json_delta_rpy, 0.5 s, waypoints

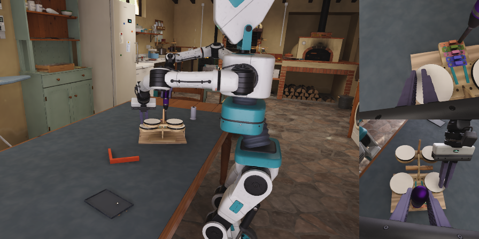R 498 -194 988, -12 60 -79, 98 20 1, 35. L 585 -74 854, 20 -47 -86, -92 -38 0, 13. Base. Camera -5 1240 1311, 27 -92 -29, -96 -29 4

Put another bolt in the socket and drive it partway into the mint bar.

{"right": {"position": {"x": 1.1, "y": -0.5, "z": -5.4}, "rotation": {"roll": -0.1, "pitch": 0.2, "yaw": 0.0}, "grip": 0.20}, "left": {"position": {"x": 0.0, "y": 0.9, "z": -5.0}, "rotation": {"roll": 0.4, "pitch": 0.2, "yaw": 0.0}}, "base": {"forward": -0.1, "left": 0.0, "turn_left": 0.0}}
